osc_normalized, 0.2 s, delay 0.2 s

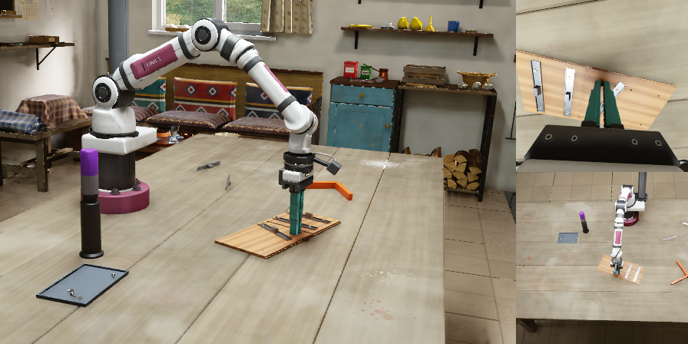R 485 -63 784, 1 0 -100, -22 -98 0, 5. Camera 752 -1339 1242, -26 93 -25, 96 28 4

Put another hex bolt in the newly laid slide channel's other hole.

[0.000, 0.000, 0.000, 0.000, 0.000, 0.000, 1.00]
